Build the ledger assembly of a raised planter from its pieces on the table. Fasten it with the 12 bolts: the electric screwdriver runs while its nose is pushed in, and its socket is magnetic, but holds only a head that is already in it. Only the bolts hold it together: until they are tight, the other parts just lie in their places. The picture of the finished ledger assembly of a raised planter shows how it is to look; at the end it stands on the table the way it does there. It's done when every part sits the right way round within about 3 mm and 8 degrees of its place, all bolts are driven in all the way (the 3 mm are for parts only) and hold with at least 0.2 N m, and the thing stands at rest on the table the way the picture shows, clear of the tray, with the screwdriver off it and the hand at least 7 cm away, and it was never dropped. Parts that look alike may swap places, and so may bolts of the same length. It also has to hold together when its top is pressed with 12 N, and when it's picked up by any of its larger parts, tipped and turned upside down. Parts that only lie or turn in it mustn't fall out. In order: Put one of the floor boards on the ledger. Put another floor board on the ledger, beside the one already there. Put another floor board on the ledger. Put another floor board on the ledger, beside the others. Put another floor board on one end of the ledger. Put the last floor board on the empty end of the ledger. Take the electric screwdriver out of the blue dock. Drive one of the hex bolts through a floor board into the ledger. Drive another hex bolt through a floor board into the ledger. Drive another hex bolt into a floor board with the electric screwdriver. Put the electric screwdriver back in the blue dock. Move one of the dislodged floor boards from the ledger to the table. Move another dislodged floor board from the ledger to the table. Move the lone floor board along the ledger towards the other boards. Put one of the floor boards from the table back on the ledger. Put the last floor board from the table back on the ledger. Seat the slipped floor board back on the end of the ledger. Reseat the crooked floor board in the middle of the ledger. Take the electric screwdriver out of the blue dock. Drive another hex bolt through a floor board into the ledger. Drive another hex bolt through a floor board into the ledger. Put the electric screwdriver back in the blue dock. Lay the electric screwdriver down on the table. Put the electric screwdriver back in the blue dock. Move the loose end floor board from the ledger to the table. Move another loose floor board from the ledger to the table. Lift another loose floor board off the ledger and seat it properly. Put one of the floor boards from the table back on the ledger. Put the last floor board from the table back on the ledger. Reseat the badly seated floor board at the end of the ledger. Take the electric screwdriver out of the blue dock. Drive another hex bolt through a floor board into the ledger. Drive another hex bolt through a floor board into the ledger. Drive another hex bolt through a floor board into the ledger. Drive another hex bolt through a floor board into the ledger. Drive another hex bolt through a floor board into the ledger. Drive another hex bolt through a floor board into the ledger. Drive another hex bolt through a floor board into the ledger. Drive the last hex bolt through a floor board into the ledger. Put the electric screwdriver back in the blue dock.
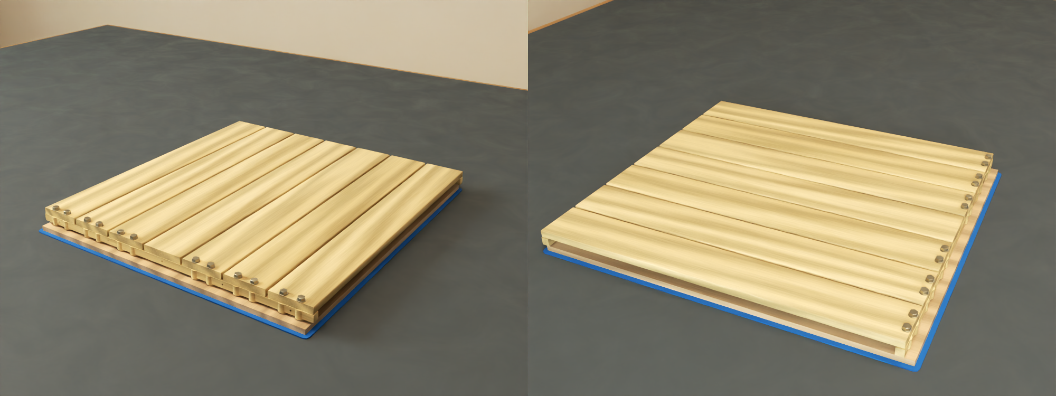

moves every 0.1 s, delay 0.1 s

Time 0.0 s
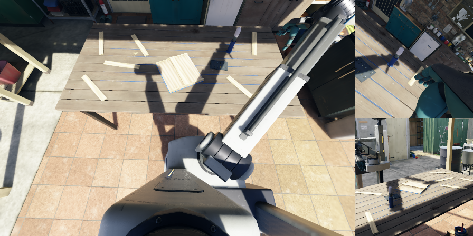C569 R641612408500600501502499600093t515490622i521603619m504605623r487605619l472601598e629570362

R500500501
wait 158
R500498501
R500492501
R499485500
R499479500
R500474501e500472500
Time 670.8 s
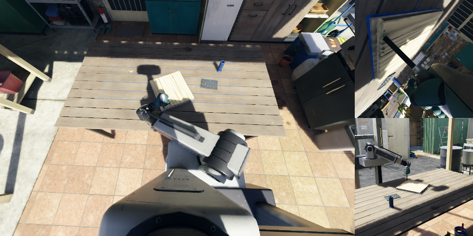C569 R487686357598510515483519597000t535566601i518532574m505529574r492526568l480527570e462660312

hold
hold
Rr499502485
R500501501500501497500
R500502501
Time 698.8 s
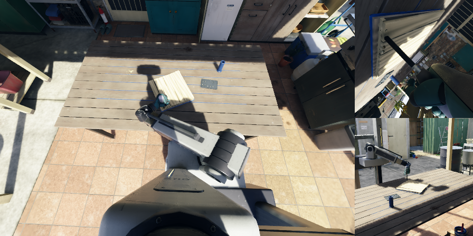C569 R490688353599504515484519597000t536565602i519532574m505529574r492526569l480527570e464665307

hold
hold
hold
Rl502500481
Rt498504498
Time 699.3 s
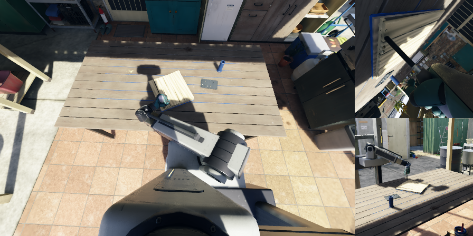C569 R490688353599504515484519597000t536565602i519532574m505529574r492526569l480527570e464665307

hold
hold
Rl503500481
Rr499503485
hold
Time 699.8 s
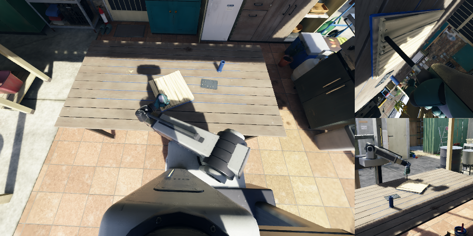C569 R490688353599504515484519597000t536565602i519532574m505529574r492526569l480527570e464665307

hold
hold
hold
Rt499504497l502500481
hold
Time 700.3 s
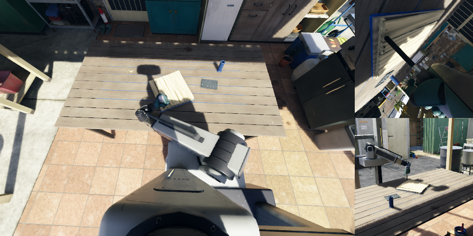C569 R490688353599504515484519597000t536565602i519532574m505529574r492526569l480527570e464665307

hold
hold
hold
hold
hold
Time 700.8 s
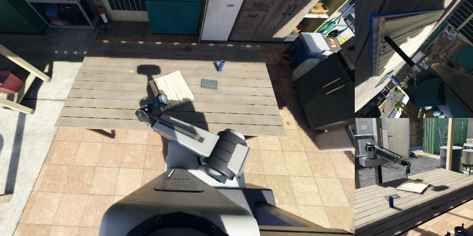C569 R490688353599504515484519597000t536566601i519532574m505529574r492526569l480527570e464665307

hold
Rt498503498
hold
hold
Rt498503499r500503485l503500481
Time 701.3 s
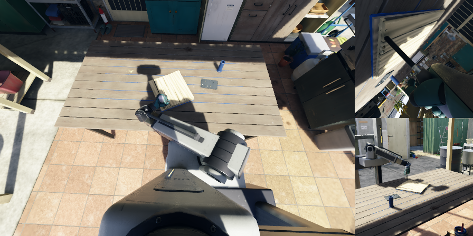C569 R490688353599504515484519597000t536565601i519532574m505529574r492526569l480527570e464665307

hold
hold
hold
hold
Rt499504498
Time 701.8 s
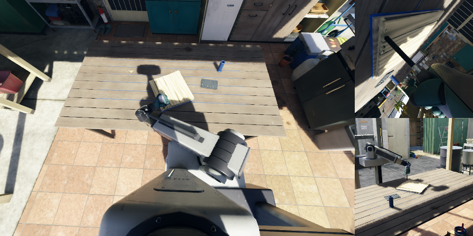C569 R490688353599504515484519597000t535565602i519532574m505529574r492526569l480527570e464665307

hold
hold
hold
hold
Rl502500481
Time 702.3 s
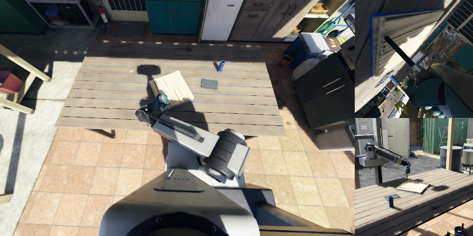C569 R490688353599504515484519597000t536565602i519532574m505529574r492526569l480527570e464665307

hold
hold
hold
hold
hold
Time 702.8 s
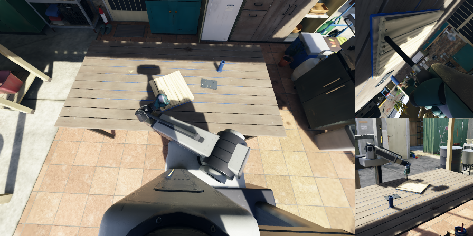C569 R490688353599504515484519597000t536565602i519532574m505529574r492526569l480527570e464665307

hold
hold
hold
hold
Rr499503485
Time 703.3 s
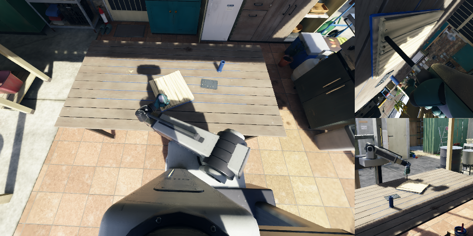C569 R490688353599504515484519597000t536565602i519532574m505529574r492526569l480527570e464665307

hold
hold
hold
hold
hold
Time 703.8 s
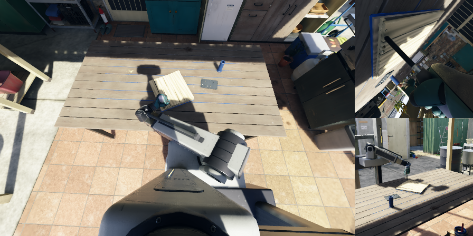C569 R490688353599504515484519597000t536565602i519532574m505529574r492526569l480527570e464665307

Rt498504497
hold
Rr499503484
hold
hold
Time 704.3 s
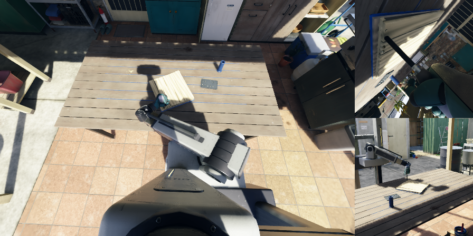C569 R490688353599504515484519597000t536566601i519532574m505529574r491526569l480527570e464665307

hold
hold
Rt498503499r500503484
hold
Rl503500481
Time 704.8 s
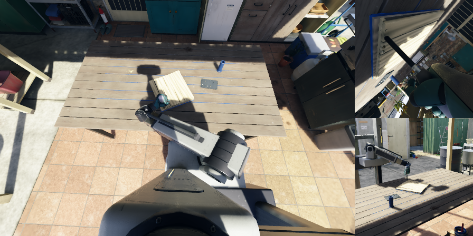C569 R490688353599504515484519597000t535565602i519532574m505529574r492526569l480527570e464665307

hold
hold
hold
Rt499504498
hold
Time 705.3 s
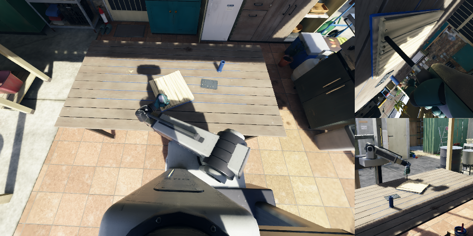C569 R490688353599504515484519597000t535565602i519532574m505529574r492526569l480527570e464665307

hold
hold
hold
Rl502499481
hold
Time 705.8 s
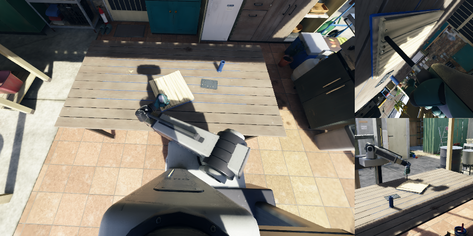C569 R490688353599504515484519597000t536565602i519532574m505529574r492526569l480527570e464665307

hold
Rr499503484
hold
hold
hold
